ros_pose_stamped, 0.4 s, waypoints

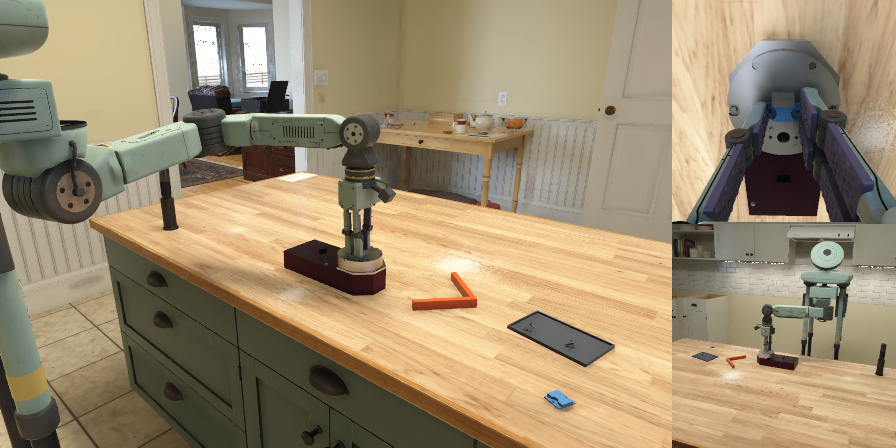R 725 -250 856, 1 0 -100, -100 -1 -1, 27. Base. Camera 4 -860 1222, 69 65 -32, 68 -73 -1
pose: {position: {x: 0.7253, y: -0.2504, z: 0.8561}, orientation: {x: -0.711, y: 0.703, z: -0.003, w: 0.003}}
gripper: {position: 0.0272}
base: {forward: 0.0000, left: 0.0000, turn_left: 0.000}

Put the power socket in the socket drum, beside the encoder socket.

pose: {position: {x: 0.7252, y: -0.2504, z: 0.8663}, orientation: {x: -0.711, y: 0.703, z: -0.003, w: 0.003}}
